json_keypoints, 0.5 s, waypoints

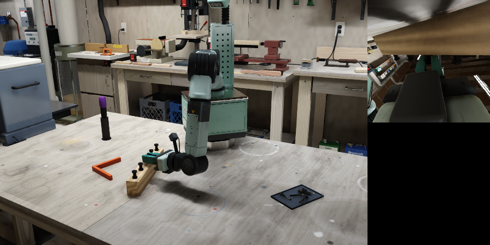R 266 -338 80, -76 -64 -13, 64 -77 1, 17. Camera 1541 -449 627, -93 19 -31, 21 98 -3
{"arm": {"points": [357.0, -261.2, 96.3, 253.9, -323.4, 80.1, 277.8, -351.9, 80.5]}}

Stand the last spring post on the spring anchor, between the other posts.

{"arm": {"points": [357.9, -260.7, 92.9, 249.4, -316.3, 76.5, 284.2, -357.9, 77.2]}}
